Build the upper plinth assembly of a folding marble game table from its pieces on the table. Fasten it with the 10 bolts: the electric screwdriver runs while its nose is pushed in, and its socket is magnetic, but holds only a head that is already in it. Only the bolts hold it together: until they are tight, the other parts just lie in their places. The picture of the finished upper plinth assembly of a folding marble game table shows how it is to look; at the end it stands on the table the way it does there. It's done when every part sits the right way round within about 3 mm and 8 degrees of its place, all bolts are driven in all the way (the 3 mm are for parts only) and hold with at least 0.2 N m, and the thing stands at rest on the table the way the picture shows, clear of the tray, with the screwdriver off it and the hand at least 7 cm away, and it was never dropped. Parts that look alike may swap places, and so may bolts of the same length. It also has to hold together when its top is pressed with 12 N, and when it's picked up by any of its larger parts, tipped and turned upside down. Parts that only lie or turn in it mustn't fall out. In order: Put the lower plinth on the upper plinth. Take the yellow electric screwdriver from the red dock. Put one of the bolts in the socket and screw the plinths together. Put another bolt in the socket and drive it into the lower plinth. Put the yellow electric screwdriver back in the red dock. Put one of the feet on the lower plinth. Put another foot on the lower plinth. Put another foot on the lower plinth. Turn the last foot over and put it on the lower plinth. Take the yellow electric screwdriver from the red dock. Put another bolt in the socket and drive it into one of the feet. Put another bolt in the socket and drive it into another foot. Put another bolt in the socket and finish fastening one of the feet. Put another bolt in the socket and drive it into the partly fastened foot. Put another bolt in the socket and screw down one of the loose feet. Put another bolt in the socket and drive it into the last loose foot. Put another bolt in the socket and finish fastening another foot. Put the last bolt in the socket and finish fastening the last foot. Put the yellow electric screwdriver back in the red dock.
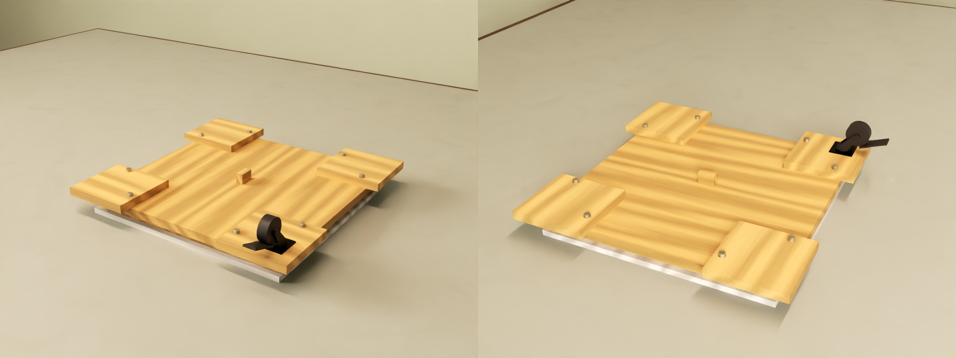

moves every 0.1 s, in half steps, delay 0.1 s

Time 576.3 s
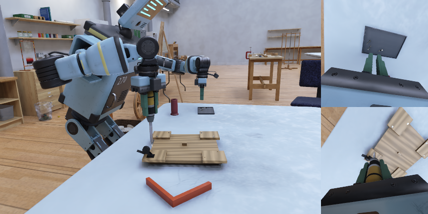C514 R488554445499600502575499567030e414515441 L560581607497600494477494403012e531536680

L511526524507550493500
L506526517505532497500
L505522509502516498500
L502516502
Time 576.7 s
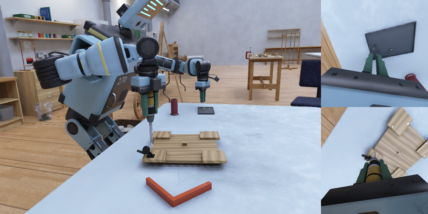C514 R488554445499600502575499567030e414515441 L562586612500600500441500419012e530536682

L500508500
hold
hold
hold
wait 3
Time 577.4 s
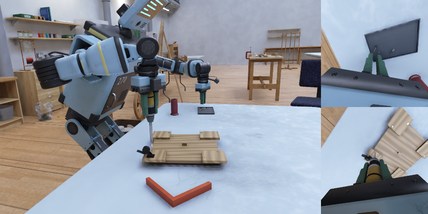C514 R488554445499600502575499567030e414515441 L562588613500600501440501420012e530537682

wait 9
R500508498
R501518496
R500516498
hold
R500498500
